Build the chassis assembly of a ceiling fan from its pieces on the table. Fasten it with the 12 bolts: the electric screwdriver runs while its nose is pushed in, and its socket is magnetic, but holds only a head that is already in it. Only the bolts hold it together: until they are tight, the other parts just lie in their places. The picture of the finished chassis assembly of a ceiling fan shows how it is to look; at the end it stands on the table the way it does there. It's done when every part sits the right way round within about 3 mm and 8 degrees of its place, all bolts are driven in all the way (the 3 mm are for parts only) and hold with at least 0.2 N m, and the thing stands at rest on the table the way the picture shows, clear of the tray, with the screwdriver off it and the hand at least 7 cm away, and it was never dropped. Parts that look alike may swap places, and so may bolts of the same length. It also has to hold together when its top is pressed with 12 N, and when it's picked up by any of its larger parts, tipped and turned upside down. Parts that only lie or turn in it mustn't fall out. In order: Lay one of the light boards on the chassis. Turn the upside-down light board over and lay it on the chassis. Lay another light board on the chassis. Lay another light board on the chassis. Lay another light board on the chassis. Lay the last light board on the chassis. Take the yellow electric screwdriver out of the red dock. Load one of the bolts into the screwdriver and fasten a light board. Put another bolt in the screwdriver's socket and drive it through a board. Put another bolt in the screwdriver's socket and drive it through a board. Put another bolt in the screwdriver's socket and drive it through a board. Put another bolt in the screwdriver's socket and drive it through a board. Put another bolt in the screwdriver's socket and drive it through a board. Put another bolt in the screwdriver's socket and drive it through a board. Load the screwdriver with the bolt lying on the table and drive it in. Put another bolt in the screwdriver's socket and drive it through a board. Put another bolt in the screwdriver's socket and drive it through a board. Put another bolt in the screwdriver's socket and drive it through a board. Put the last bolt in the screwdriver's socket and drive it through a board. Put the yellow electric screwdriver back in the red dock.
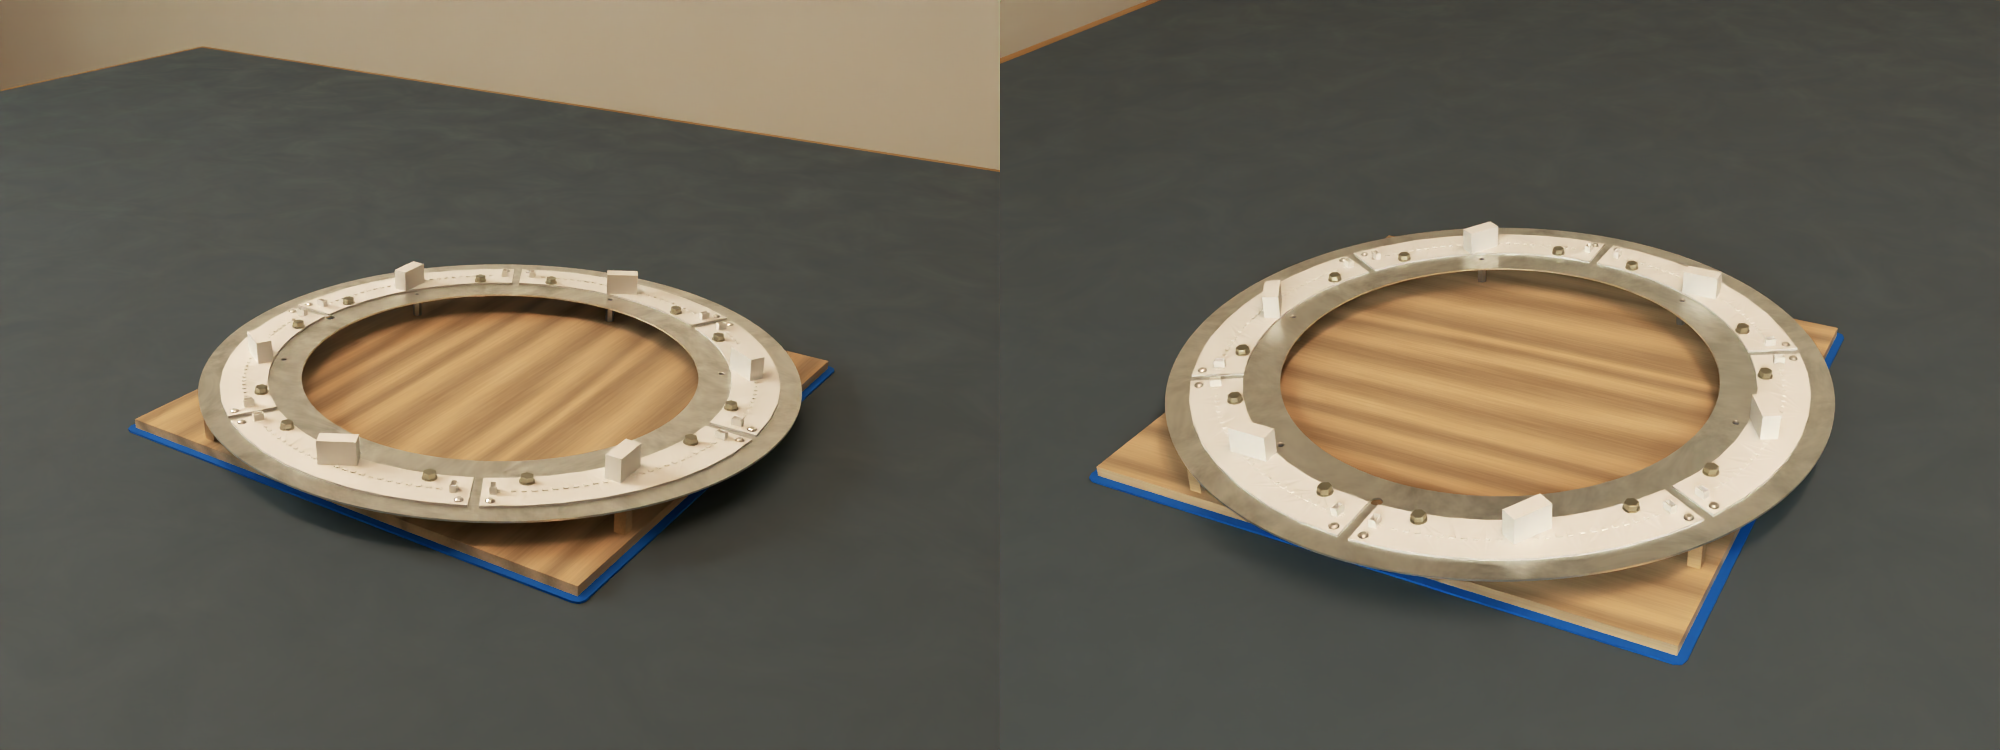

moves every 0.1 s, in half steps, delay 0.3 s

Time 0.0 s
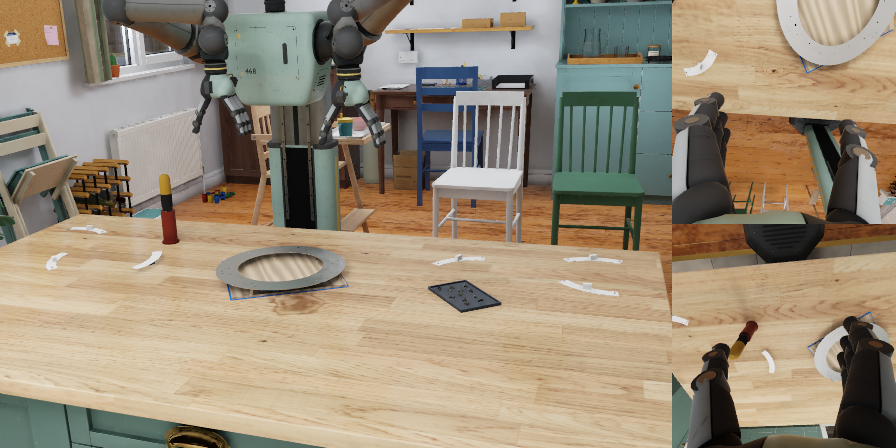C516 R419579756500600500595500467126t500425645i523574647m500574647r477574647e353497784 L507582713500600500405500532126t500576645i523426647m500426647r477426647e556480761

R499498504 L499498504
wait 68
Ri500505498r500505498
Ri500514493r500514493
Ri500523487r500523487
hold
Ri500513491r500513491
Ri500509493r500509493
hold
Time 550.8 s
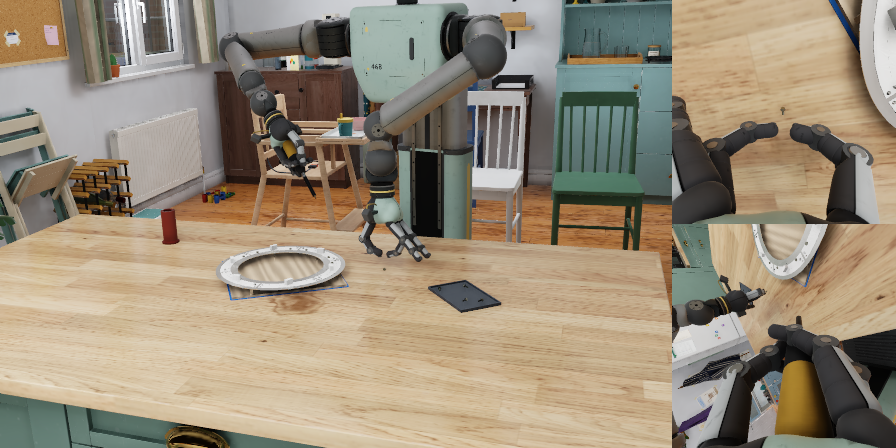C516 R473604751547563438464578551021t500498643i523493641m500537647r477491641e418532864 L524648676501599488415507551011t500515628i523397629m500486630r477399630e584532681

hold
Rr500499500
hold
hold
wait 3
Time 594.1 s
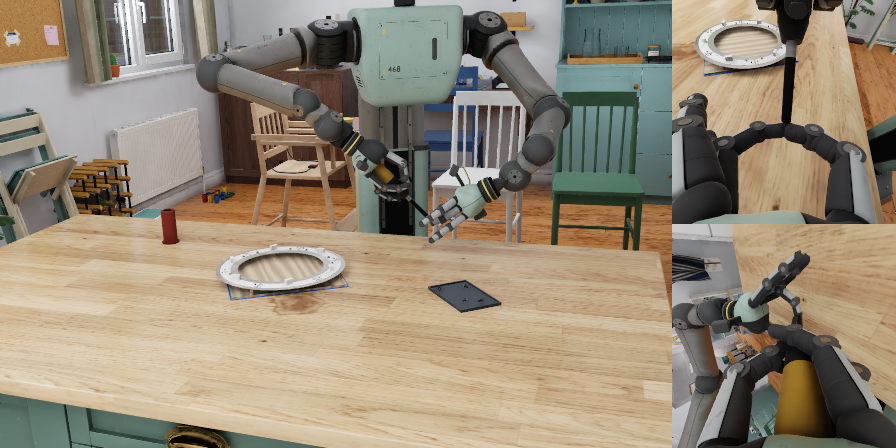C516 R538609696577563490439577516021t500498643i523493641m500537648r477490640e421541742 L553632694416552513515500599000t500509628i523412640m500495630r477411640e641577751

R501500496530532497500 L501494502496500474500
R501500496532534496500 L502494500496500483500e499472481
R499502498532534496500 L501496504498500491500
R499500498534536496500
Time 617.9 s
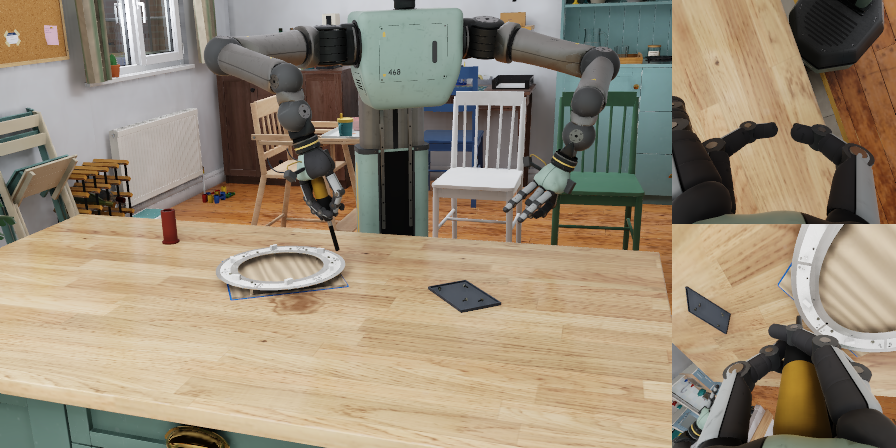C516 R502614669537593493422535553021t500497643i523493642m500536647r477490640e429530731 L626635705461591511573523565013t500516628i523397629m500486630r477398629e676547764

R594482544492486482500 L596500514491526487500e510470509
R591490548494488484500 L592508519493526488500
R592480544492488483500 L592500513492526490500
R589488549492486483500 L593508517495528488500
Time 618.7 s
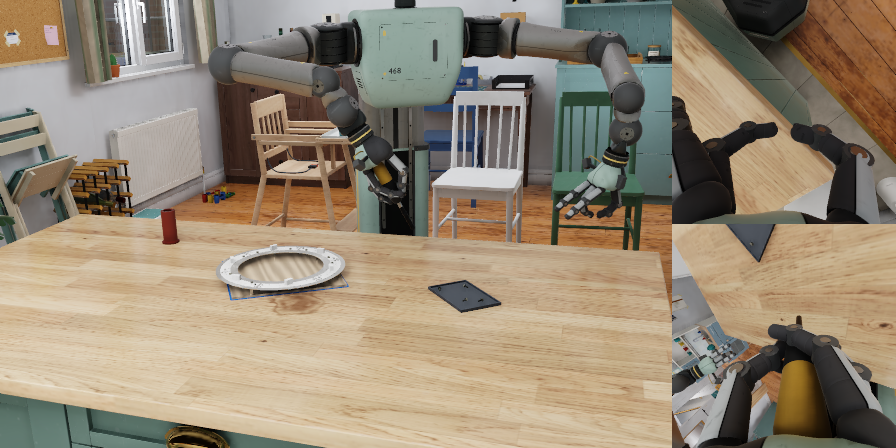C516 R540609687558581492425557533021t500497643i523493641m500536647r477490640e432536727 L665638711480597511594516530013t500516628i523397629m500486630r477398629e682537770

R589488547489488485500 L591504515497526489500
R589488547488490483500 L591506517497526489500
R587486547488490483500 L587504516497526489500
R578486542489492485500 L579502514499524489500
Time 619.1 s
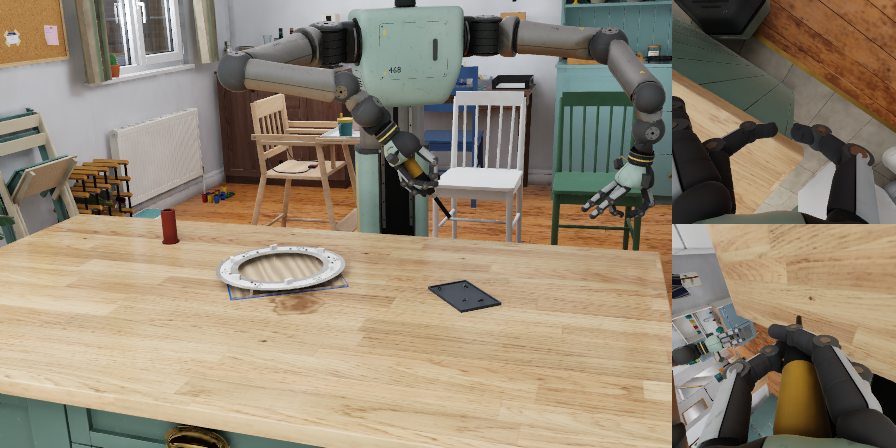C516 R560607697568573491430568521021t500497643i523493641m500536647r477490640e439540722 L686640714489599511599510510013t500516628i523397629m500486630r477398629e683535771

R563488535490494489500 L563500512500520492500
R545490526494494492500 L543500509500514494500
R525492515497496495500 L523498506499508496500
R509496506 L509498504499504496500
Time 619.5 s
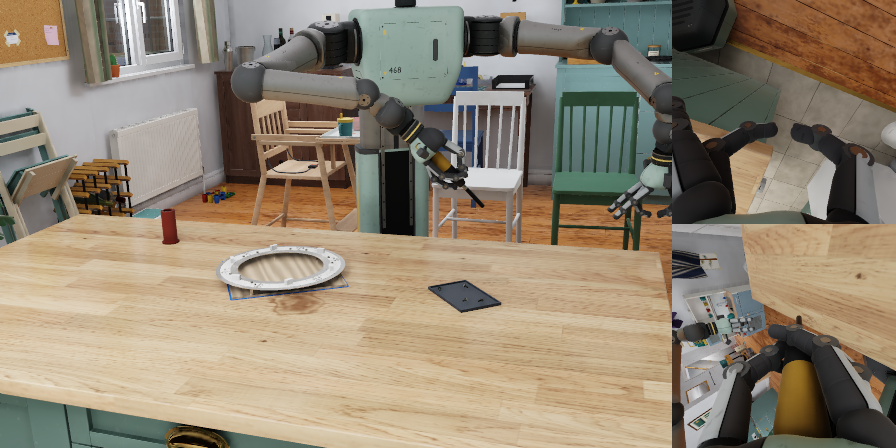C516 R579604707576564490437577511021t500497643i523493641m500536647r477490640e448547718 L705641717498599511600503491013t500516628i523397629m500486630r477398629e683535771

hold
R497498503
hold
hold
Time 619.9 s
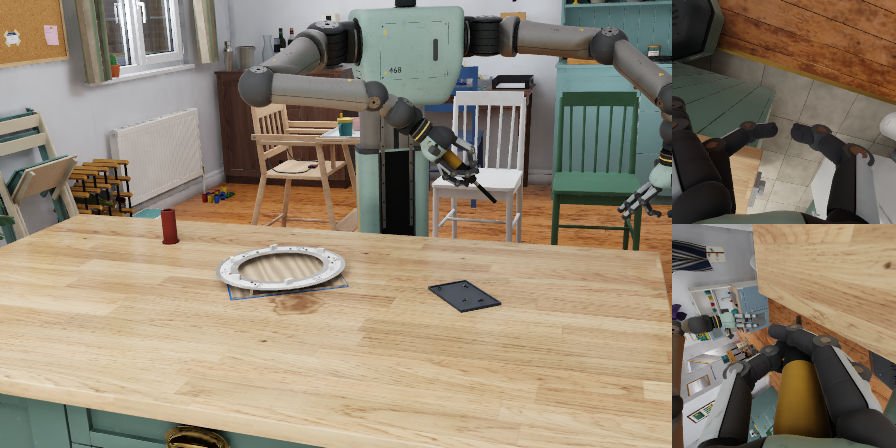C516 R582604708577563491438578509021t500497643i523493641m500536647r477490640e450548717 L707641717501599511599501488013t500516628i523397629m500486630r477398629e683535771

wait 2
B500501495
B500502487
B500503477
B500505468
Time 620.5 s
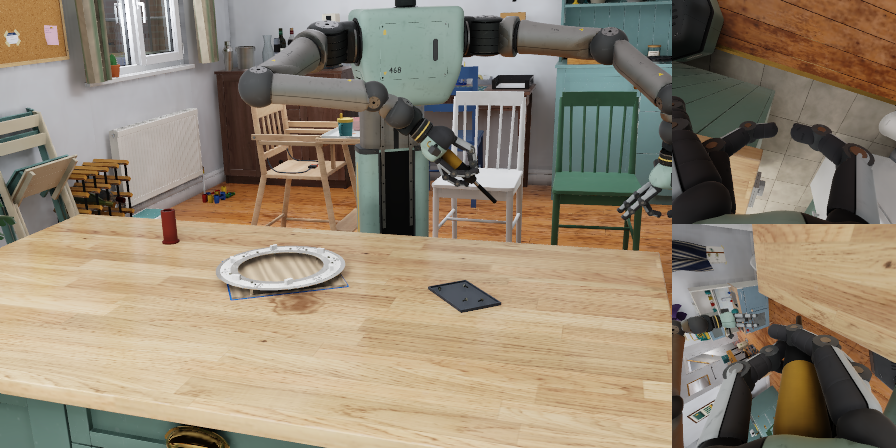C516 R581604708577563490438578510021t500497643i523493641m500536647r477490640e450548717 L706641716501599511599501487013t500516628i523397629m500486630r477398629e683535771

B500506459
B501508451
R498496501498500500500 B501509443
B501510436
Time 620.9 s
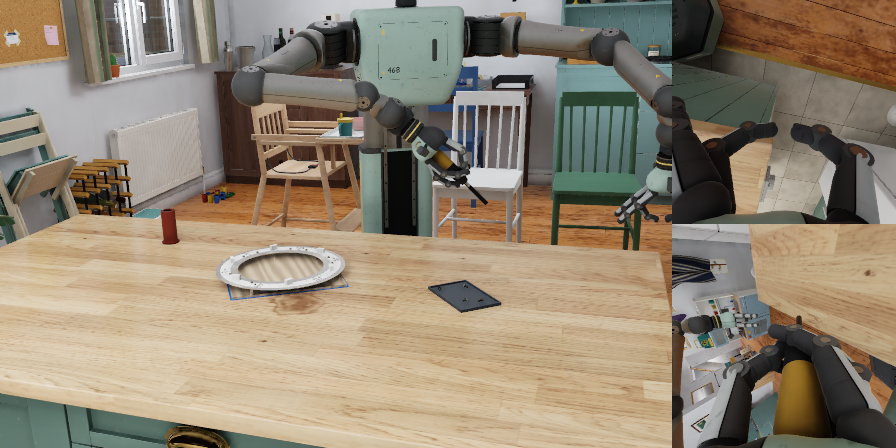C516 R571604705576563482439578517021t500497643i523493641m500536647r477490640e443548727 L697641700502599511597501477013t500516628i523397629m500486630r477398629e679535759

B500510431
B500511427
B501511423
B501512420
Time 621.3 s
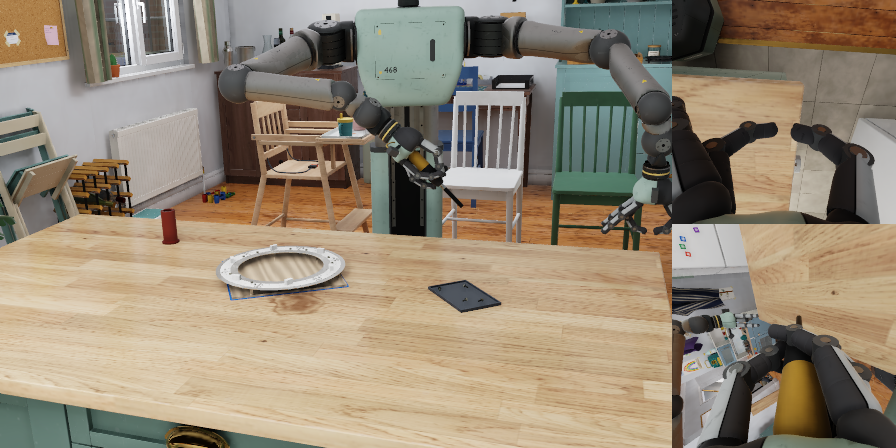C516 R555603702572563469443578526021t500497643i523493641m500536647r477490640e432548748 L678641677503599510592501461013t500516628i523397629m500486630r477398629e670535735

B501512419
B501513419
B501512420
B501512421
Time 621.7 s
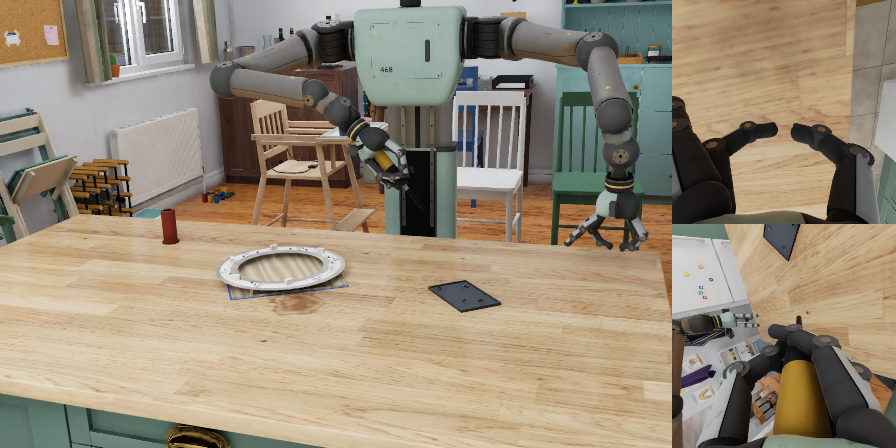C516 R532604704562562453451578539021t500497643i523493641m500536647r477490640e423548778 L645641650506599509580501440013t500516628i523397629m500486630r477398629e651535709

B501511426
R499498504 B501511429
B501510433
B501509440
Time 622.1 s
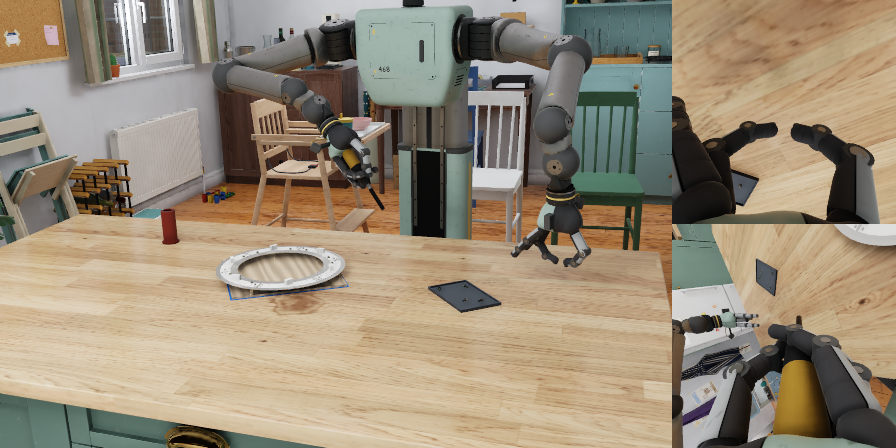C516 R511603711550562440461578549021t500497643i523493641m500536647r477490640e422548808 L608641632508599508564501423013t500516628i523397629m500486630r477398629e628535687

B500508449
B500507455
B500505463
B500504473
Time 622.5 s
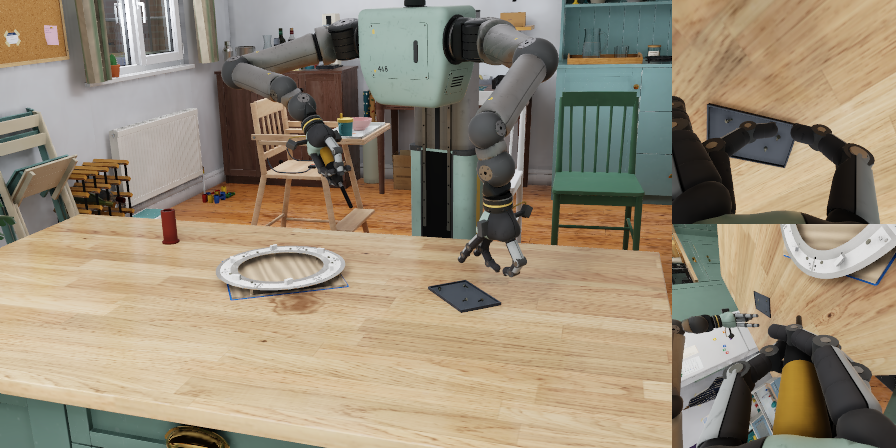C516 R494604721537562431472578556021t500497643i523493641m500536647r477490640e426548831 L574641623509599506547501412013t500516628i523397629m500486630r477398629e606535675

B500503483
B500501492
hold
hold
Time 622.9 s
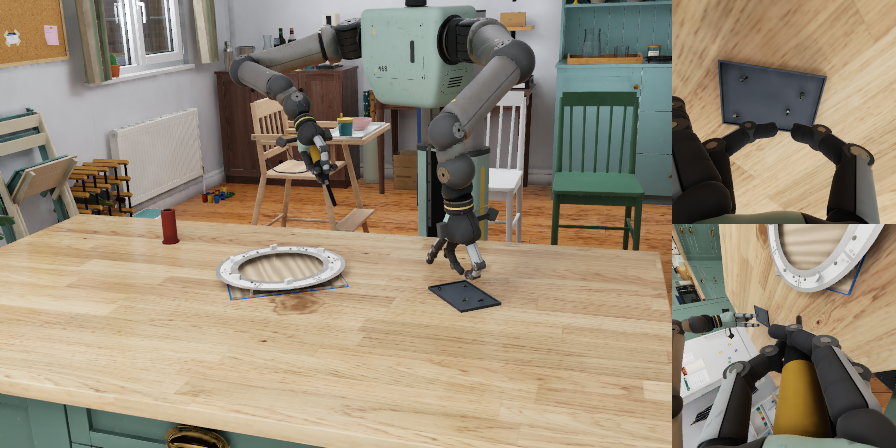C516 R489604725532562429476578558021t500497643i523493641m500536647r477490640e429548842 L561641622510599505541501409013t500516628i523397629m500486630r477398629e595535671

hold
hold
hold
hold
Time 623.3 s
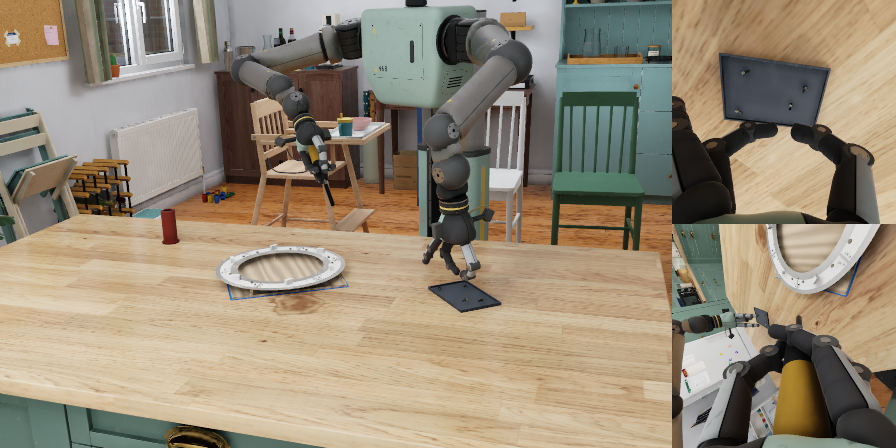C516 R489604725531562428476578558021t500498643i523492640m500536647r477490640e429548843 L561641622509599505540501409013t500516628i523397629m500486630r477398629e595535671

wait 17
Ri500499499
hold
hold
hold
hold
hold
hold
Rt500517490
hold
hold
hold
L501502502
L502512500
L504524499
L507536498
L507542498
L506540500
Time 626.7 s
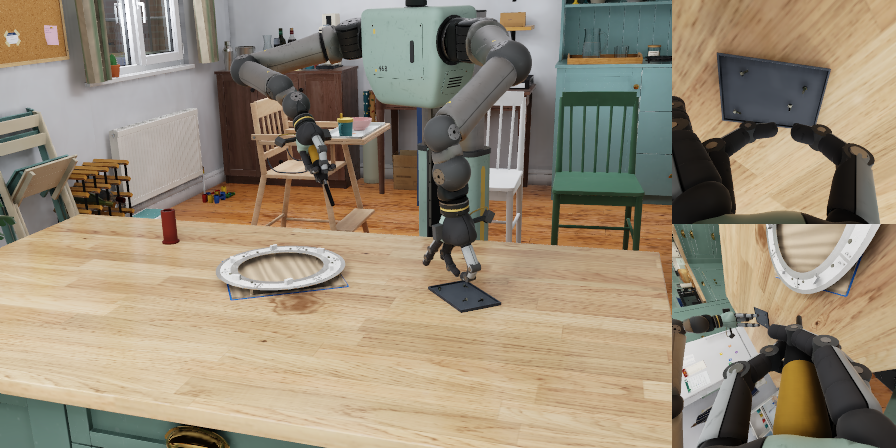C516 R489604725531562428476578558021t500498643i523492640m500536647r477490640e429548843 L561644622509599505540501409013t500516628i523397629m500486630r477398629e593537671

L504530501
L504516501
L501508502
L501504502500498500500
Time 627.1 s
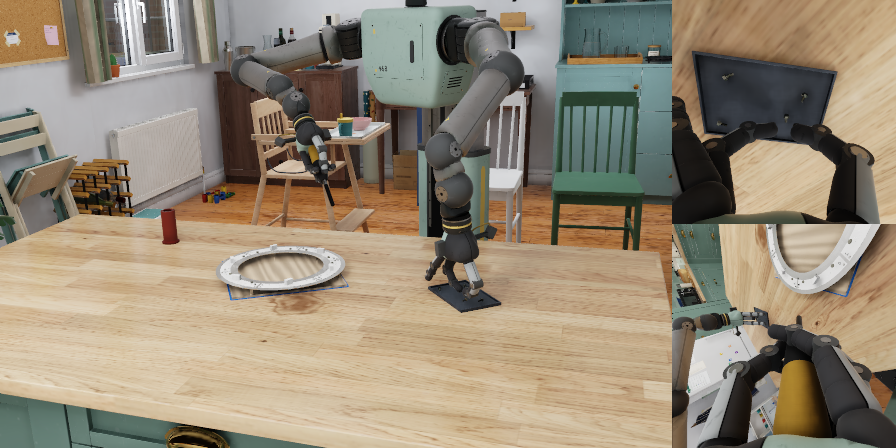C516 R488604725531562429476578558021t500498643i523492640m500536647r477490640e429548843 L562653621510599505540501409013t500516628i523397629m500486630r477398629e590543672

Ri500500501
hold
Lr500502502
Ri500499499 Lt500497500m500503500
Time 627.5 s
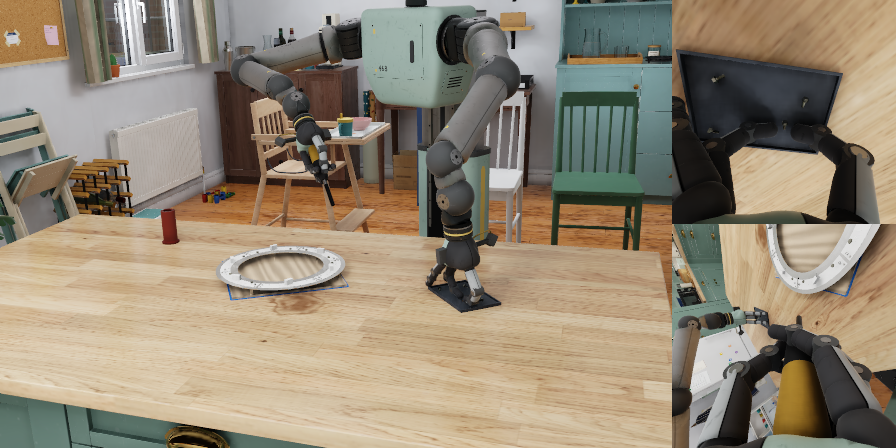C516 R489603725531562428476578558021t500498643i523492640m500536647r477490640e429548843 L563655621509599506541502409013t500516628i523397629m500486630r477396628e588544672

L500498502498500500500t500495500m500505500r500502502
hold
Lt500496500m500505500
Lt500497500m500505500
Lt500497500m500505500
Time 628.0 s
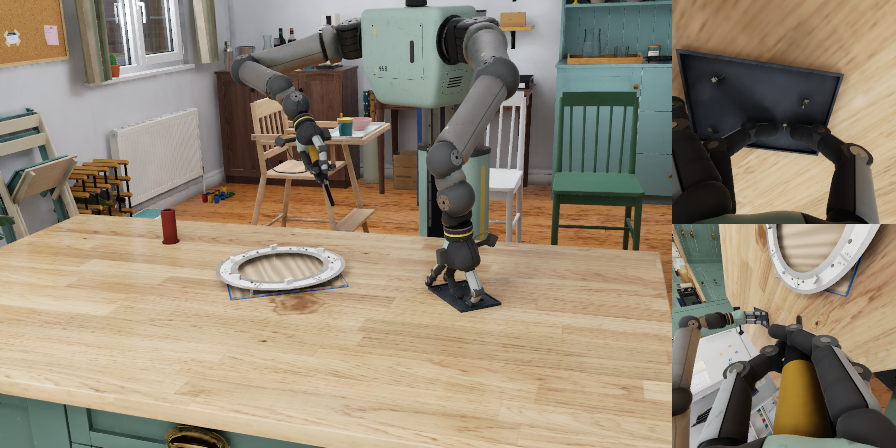C516 R489604725531562428476578558021t500498643i523493641m500536647r477490640e429548843 L563655621509599506541502409007t500514628i523397629m500489630r477396627e588544672

Lt500496500m500504500
Lt500501500m500501500
Lt500499499i500502502m500503498r500503503
L501500504t500497498i500506505m500507496r500506505
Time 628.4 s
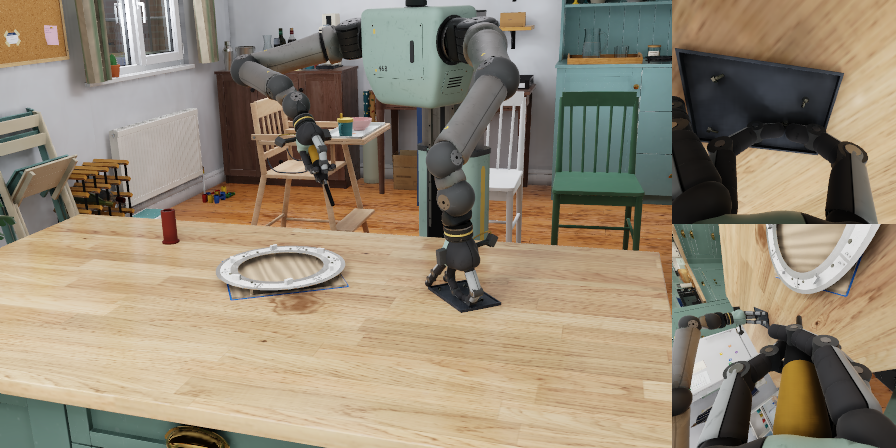C516 R489604725531562428476578558021t500498643i523493641m500536647r477490640e429548843 L563655621509599506541502409000t500510629i523397629m500494631r477396627e588544672

Lt500495497i500506505m500508495
Li500506505r500506505
Li500506505m500507496r500506505
Li500506505r500506505
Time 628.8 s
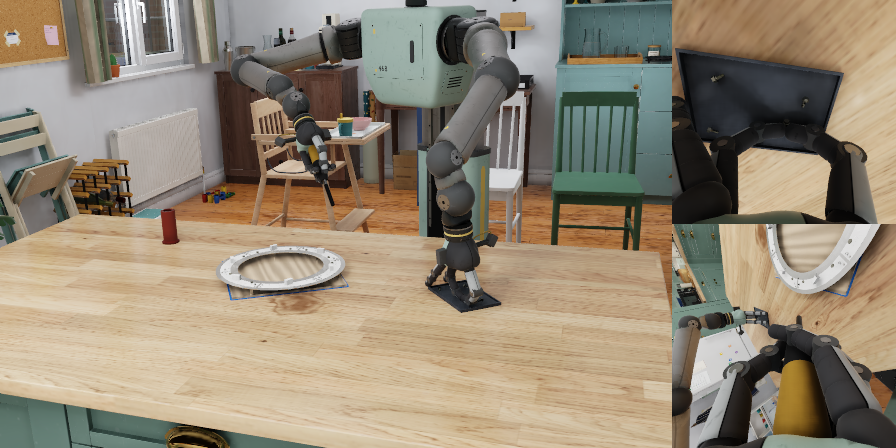C516 R488604725531562428476578558021t500498643i523493641m500536647r477490640e429548843 L562655621509599506541502409000t500510628i523401632m500495630r477397628e589544672

L502500500i500506505
L502498500i500506505r500506505
L502496500i500507505r500506505
L502494500i500508506r500506505
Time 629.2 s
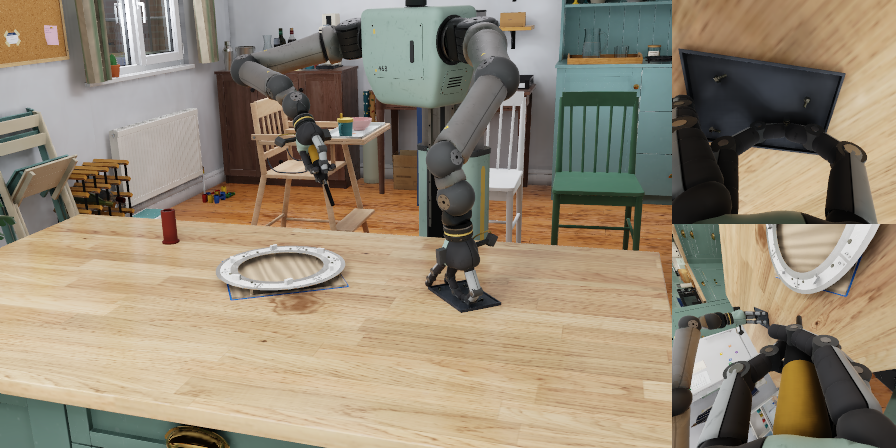C516 R488604725531562428476578558021t500498643i523493641m500536647r477490640e429548843 L562654621508599507541502409000t500510629i523403634m500495630r477398629e588544672

Rm500472493 L502488500r500506505
L501478502i500506504r500506505
L500472502i500503502r500506505
L500472502r500507505
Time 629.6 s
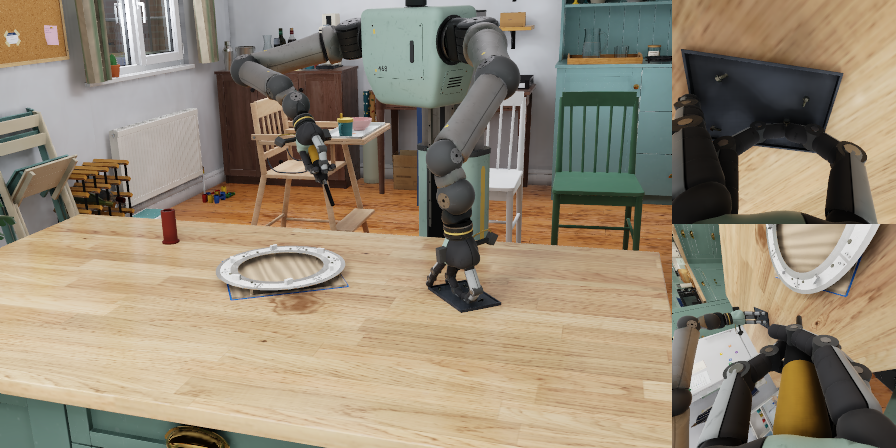C516 R488604725531562429476578558021t500498643i523493641m500537647r477490640e429548843 L563653621509599506541502409000t500510629i523410639m500495630r477403633e589543672

L501480504i500501501r500507504
Lr500507504
Li500500499r500507504
Lr500507504
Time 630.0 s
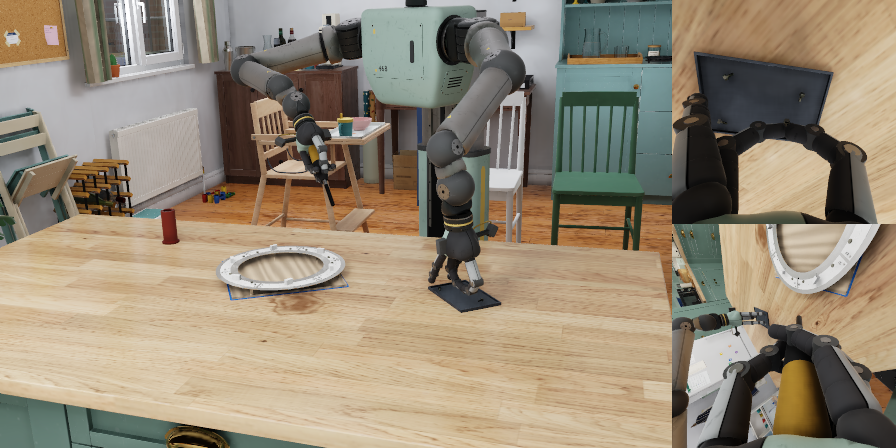C516 R489603725531562428476578558021t500498643i523493641m500537647r477490640e429548843 L563648621509599505541501409000t500510629i523412640m500495630r477410639e592540671

Lr500507504
Lr500506503
hold
L499490506
